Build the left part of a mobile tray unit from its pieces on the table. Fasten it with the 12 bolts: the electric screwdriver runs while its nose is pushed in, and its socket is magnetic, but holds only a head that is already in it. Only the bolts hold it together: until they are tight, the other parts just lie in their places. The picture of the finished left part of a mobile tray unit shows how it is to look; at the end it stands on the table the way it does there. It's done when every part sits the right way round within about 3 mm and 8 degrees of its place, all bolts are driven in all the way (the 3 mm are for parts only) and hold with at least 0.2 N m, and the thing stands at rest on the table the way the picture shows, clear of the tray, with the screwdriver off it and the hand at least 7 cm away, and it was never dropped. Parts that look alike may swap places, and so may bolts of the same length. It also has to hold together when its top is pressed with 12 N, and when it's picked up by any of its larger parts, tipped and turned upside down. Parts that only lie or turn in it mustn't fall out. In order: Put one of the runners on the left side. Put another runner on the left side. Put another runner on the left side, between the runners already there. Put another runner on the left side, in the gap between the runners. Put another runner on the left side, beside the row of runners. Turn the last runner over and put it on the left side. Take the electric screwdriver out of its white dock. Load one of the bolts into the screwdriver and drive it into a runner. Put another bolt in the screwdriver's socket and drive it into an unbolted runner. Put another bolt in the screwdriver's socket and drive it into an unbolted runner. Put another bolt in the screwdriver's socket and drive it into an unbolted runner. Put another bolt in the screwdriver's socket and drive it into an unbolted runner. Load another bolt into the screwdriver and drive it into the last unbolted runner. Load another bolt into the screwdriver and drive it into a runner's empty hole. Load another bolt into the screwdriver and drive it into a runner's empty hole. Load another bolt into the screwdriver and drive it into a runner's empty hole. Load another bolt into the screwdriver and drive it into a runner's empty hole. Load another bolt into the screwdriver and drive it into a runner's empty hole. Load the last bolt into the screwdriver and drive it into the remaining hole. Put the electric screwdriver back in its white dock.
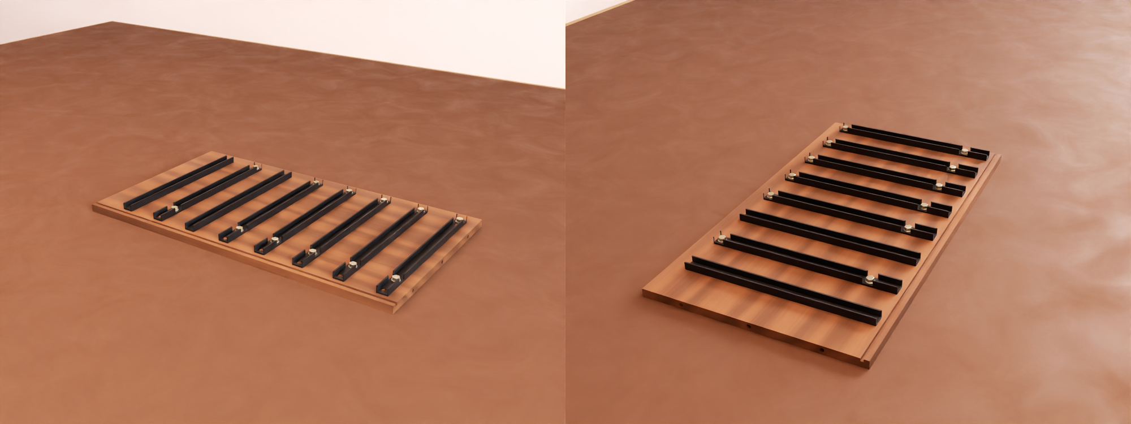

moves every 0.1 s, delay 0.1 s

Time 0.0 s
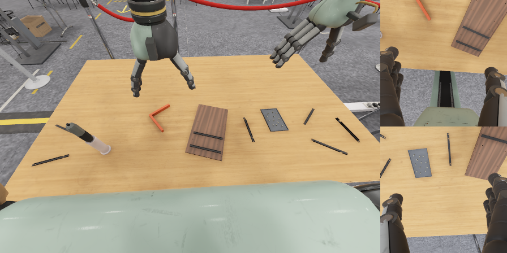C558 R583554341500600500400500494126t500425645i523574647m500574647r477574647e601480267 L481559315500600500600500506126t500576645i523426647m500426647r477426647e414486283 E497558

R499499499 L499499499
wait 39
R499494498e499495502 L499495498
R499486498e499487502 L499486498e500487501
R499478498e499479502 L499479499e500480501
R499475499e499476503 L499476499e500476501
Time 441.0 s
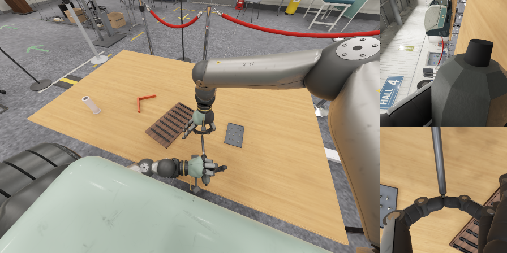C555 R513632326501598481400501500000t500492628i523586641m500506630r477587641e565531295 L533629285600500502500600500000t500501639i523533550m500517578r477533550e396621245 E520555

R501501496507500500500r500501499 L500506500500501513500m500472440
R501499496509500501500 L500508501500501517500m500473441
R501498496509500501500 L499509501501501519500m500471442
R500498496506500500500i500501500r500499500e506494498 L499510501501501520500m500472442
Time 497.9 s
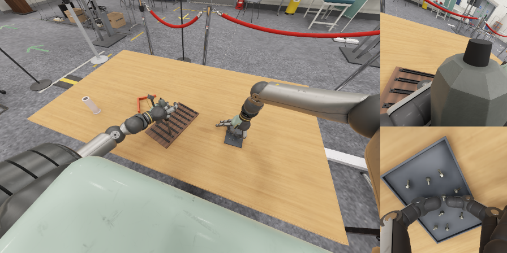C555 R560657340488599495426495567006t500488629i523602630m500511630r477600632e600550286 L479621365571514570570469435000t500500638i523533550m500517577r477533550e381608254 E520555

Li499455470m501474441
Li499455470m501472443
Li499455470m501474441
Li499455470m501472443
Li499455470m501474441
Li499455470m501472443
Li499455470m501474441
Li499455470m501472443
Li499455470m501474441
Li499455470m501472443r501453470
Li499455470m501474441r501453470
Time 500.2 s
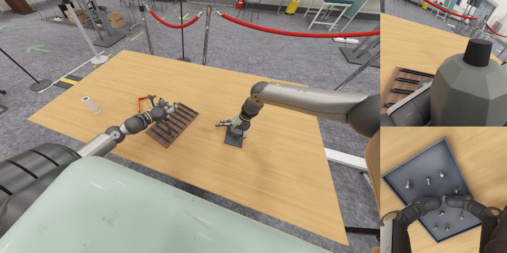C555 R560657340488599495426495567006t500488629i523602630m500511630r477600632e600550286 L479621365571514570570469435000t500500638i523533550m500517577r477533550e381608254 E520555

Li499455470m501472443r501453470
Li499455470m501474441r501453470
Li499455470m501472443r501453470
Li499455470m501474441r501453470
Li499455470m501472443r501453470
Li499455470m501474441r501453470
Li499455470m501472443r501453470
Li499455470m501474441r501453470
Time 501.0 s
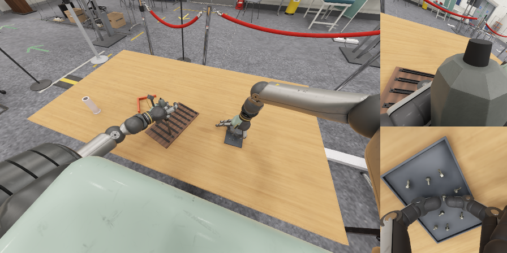C555 R560657340488599495426495567006t500488629i523602630m500511630r477600632e600550286 L479621365571514570570469435000t500500638i523533550m500517577r477533550e381608254 E520555

Li499455470m501472443r501453470
Li499455470m501474441r501453470
Li499455470m501472443r501453470
Li499455470m501474441r501453470
Li499455470m501472443r501453470
Li499455470m501474441r501453470
Li499455470m501472443r501453470
Li499455470m501474441r501453470
Li499455470m501472443r501453470
Li499455470m501474441r501453470
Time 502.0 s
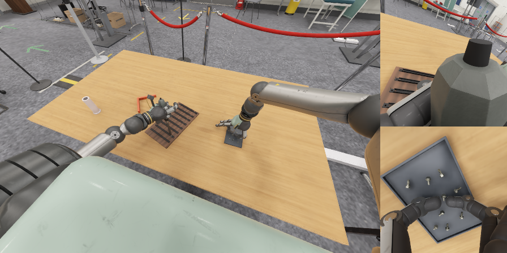C555 R560657340488599495426495567006t500488629i523602630m500511630r477600632e600550286 L479621365571514570570469435000t500500638i523533550m500517577r477533550e381608254 E520555

Li499455470m501472443r501453470
Li499455470m501474441r501453470
Li499455470m501472443r501453470
Li499455470m501474441r501453470
Li499455470m501472443r501453470
Li499455470m501474441r501453470
Li499455470m501472443r501453470
Li499455470m501474441r501453470
Li499455470m501472443r501453470
Li499455470m501474441r501453470
Li499455470m501472443r501453470
Li499455470m501474441r501453470
Li499455470m501472443r501453470
Li499455470m501474441r501453470
Li499455470m501472443r501453470
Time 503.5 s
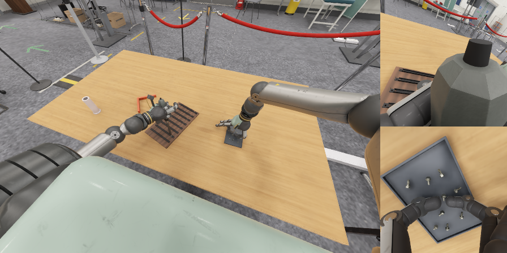C555 R560657340488599495426495567006t500488629i523602630m500511630r477600632e600550286 L479621365571514570570469435000t500500638i523533550m500517577r477533550e381608254 E520555

Li499455470m501474441r501453470
Li499455470m501472443r501453470
Li499455470m501474441r501453470
Li499455470m501472443r501453470
Li499455470m501474441r501453470
Li499455470m501472443r501453470
Li499455470m501474441r501453470
Li499455470m501472443r501453470
Li499455470m501474441r501453470
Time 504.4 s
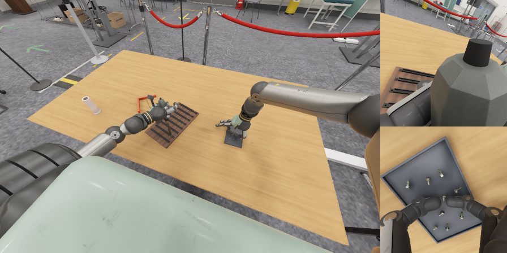C555 R560657340488599495426495567006t500488629i523602630m500511630r477600632e600550286 L479621365571514570570469435000t500500638i523533550m500517577r477533550e381608254 E520555

Li499455470m501472443r501453470
L501499499i499455470m501474441r501453470
L501499500i499455470m501472443r501453470
L500499501i499455470m501474441r501453470
L499499502i499455470m501472443r501453470
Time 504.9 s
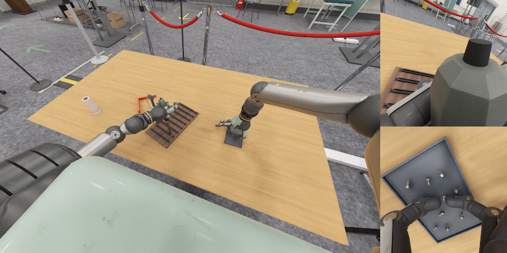C555 R560657340488599495426495567006t500488629i523602630m500511630r477600632e600550286 L479621365571514570570469435000t500500638i523533550m500517577r477533550e381608254 E520555

Li499455470m501474441r501453470
L501498500i499455470m501472443r501453470
L501498500i499455470m501474441r501453470
L503496495504500502500i499455470m501472443r501453470
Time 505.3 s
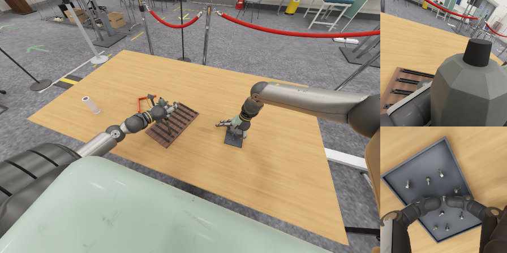C555 R560657340488599495426495567006t500488629i523602630m500511630r477600632e600550286 L479621366570514570570469436000t500500638i523533550m500517577r477533550e381608255 E520555

L506491486511500505500i499455470m501474441r501453470
L508489479515500506500i499455470m501472443r501453470
L508490477515500506500i499455470m501474441r501453470
L509491477515500506500i499455470m501472443r501453470
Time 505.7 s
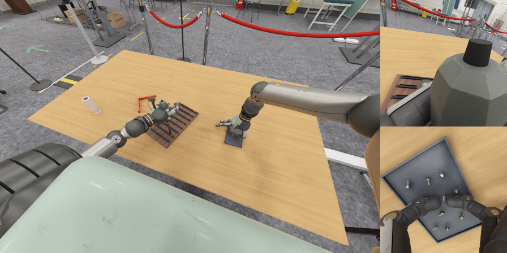C555 R560657340488599495426495567006t500488629i523602630m500511630r477600632e600550286 L481618360570508571571484432000t500500638i523533550m500517577r477533550e382609251 E520555

L509492477515500506500i499455470m501474441r501453470
L507494483511500504500i499455470m501472443r501453470
L503497492505500502500i499455470m501474441r501453470
Li499455470m501472443r501453470
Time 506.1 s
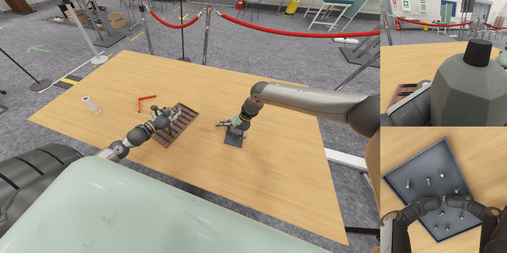C555 R560657340488599495426495567006t500488629i523602630m500511630r477600632e599550286 L484615353569500572572502431000t500500638i523533550m500517577r477533550e384611243 E520555

L501499499i499455470m501474441r501453470
Li499455470m501472443r501453470
Li499455470m501474441r501453470
Li499455470m501472443r501453470
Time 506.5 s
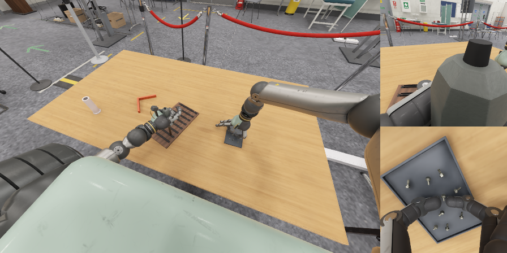C555 R560657340488599495426495567006t500488629i523602630m500511630r477600632e600550286 L484615353569499572572502431000t500500638i523533550m500517577r477533550e384611243 E520555

Li499455470m501474441r501453470
Li499455470m501472443r501453470
Li499455470m501474441r501453470
L500500499i499455470m501472443r501453470
Li499455470m501474441r501453470
L501500499i499455470m501472443r501453470
Li499455470m501474441r501453470
